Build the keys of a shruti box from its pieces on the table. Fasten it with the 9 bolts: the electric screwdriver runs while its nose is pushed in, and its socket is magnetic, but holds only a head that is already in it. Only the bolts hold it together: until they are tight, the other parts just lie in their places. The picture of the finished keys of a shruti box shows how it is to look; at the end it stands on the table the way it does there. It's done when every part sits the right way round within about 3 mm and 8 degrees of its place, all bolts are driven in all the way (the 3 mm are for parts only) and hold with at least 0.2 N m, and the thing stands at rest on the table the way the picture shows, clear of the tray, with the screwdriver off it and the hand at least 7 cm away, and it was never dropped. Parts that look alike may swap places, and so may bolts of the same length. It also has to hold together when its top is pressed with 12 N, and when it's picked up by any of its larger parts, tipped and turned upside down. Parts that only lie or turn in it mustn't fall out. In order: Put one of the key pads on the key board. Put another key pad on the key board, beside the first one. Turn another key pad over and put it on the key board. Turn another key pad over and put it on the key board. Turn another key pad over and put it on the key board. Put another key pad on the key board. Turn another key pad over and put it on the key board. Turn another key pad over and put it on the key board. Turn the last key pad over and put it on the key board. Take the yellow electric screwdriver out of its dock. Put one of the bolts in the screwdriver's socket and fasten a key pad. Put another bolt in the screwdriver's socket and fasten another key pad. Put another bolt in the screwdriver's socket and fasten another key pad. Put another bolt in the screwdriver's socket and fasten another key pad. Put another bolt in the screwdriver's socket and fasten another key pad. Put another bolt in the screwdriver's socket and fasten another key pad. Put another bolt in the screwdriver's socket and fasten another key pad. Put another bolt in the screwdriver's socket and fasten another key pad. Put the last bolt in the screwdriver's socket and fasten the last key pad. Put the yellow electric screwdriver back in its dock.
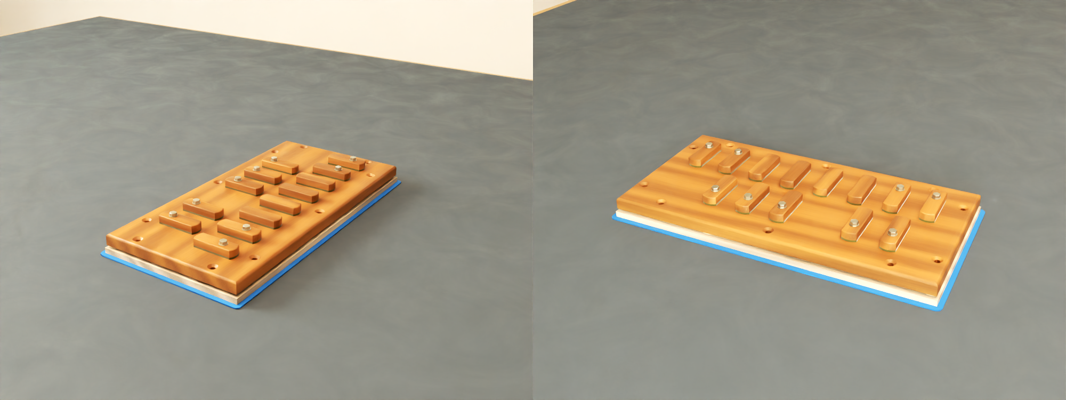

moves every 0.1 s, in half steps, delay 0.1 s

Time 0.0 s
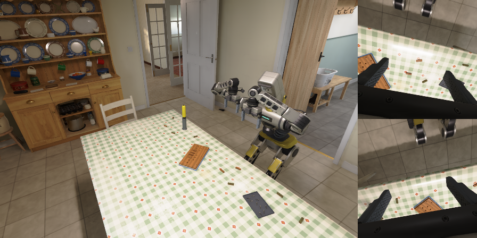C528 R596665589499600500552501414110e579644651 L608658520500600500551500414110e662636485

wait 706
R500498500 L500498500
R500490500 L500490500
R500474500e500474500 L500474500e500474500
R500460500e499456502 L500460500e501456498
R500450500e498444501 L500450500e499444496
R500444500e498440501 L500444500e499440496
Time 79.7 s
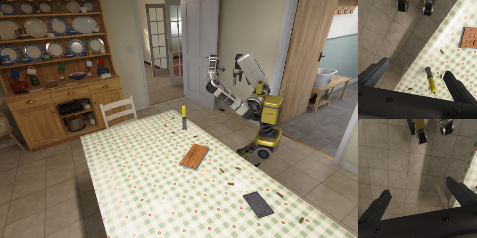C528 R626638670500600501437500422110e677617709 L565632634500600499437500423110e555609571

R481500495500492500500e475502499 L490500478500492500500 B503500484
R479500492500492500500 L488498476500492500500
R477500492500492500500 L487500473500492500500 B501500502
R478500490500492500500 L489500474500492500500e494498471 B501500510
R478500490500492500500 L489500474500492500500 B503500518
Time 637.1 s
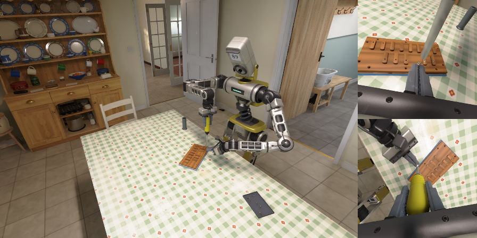C528 R542663530500600500410500457032e515616596 L542712529434551555564499577001e648673481

R501508490499492502500 L500498500
R502506494
R501504498
hold
R500500500500502500500
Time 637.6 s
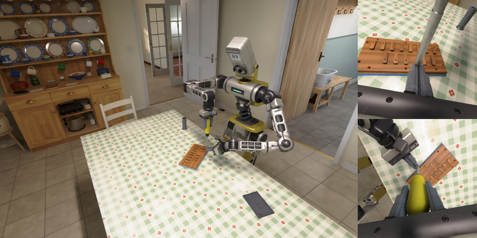C528 R542665528500600500412500453032e516617595 L542712529434551555564499577001e648673481

R498500499500508500500
R498500499500514500500
R500500500500516500500 L500500500
R502500501500514500500
R504500501500514500500
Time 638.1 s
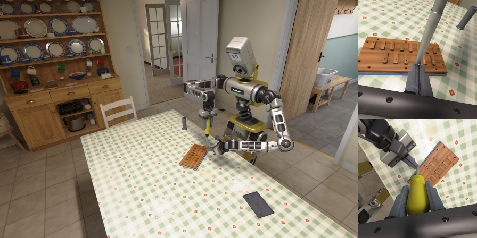C528 R542665528500600500407500462032e516617595 L542712529434552555564499577001e648673481

R503498503500514500500 L500498500
R501498504500514500500
R499498504500514500500
R498500501500516500500
R496500499500506500500
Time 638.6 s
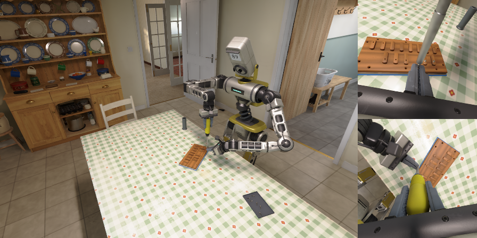C528 R542665528500600499403499475032e516617595 L542712529434552555564499577001e648673481

R498500499500484500500
R502500501500466500500
R504500501500456500500
R502500499500462500500
R502502499500486500500
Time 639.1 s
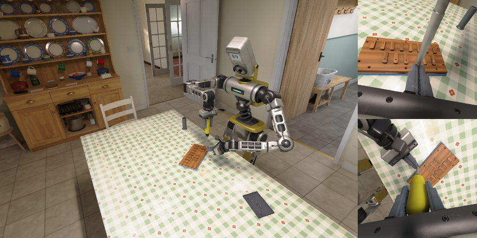C528 R542665528500600499411499454032e516617595 L542712529434552555564499577001e648673481

R500504500500504500500
R500502500500506500500
hold
hold
hold
hold
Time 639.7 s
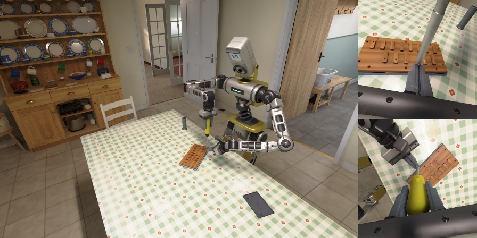C528 R542666528500600499412500453032e516617595 L542712529435552555564499577001e648673481

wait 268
R500494500
R499486502
R500482508
R498484514
R497490510
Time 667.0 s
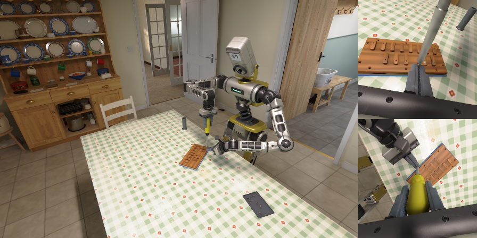C528 R542664529500600499412500453032e516616595 L542712529434551555564499577001e648673481

hold
hold
hold
hold
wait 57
R501500498500510500500
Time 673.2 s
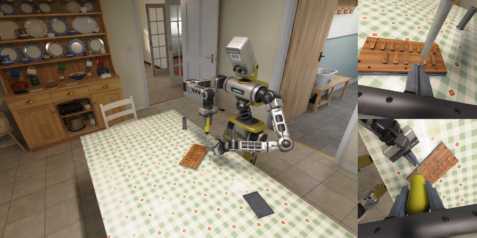C528 R542663530500600499412500453032e515616596 L542712529434551555564499577001e648673481

R504504495500520500500
R504506493499524502500
R502508492499524502500
R499506496500518500500
R501504498
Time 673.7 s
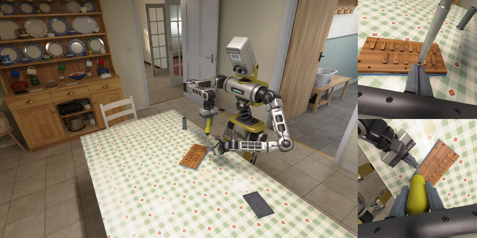C528 R543664528499600499405499468032e516616595 L542712529434551555564499577001e648673481

R502504501
R502504501
R498502499500506500500
R496500499500512500500
R499498498500514500500
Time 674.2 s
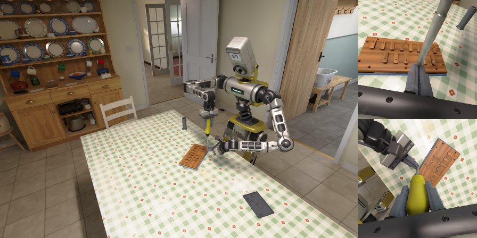C528 R543666528500600499404499473032e516617595 L542712529434552555564499577001e648673481

R502498499499514502500
R504498499499514502500
R504498501500514500500
R501498502500514500500
R499500504498514499500
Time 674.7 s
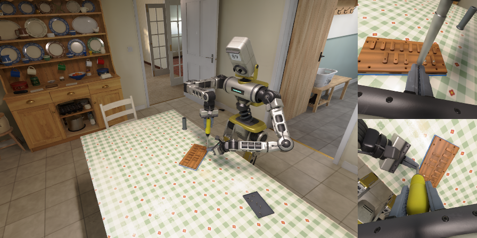C528 R543666528499600500401499486032e516617594 L542712529434551555564499577001e648673481

R498498501501516498500
R496498499502514499500
R501498498502496501500
R502498499500474500500
R502498501500458500500
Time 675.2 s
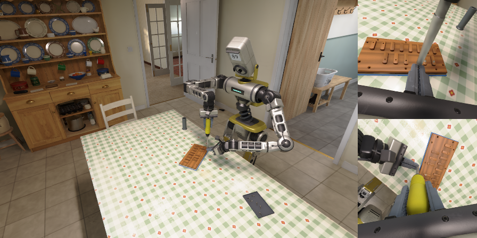C528 R542666528499600500400499495032e516617595 L542712529434551555564499577001e648673481

R502498501500456500500
R502500501500474500500
R501500498500498500500
R501502498
R500498500
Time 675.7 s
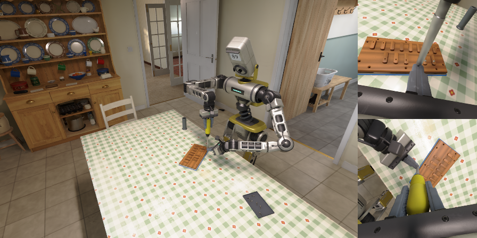C528 R543666528499600499405499470032e516617595 L542712528434552555564499577000e648673481

R500498500498502499500
R500498500
hold
hold
hold
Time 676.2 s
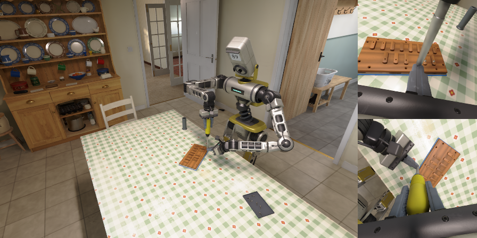C528 R543666528499600500404499472032e516617595 L542712529434551555564499577000e648673481

hold
hold
hold
hold
hold
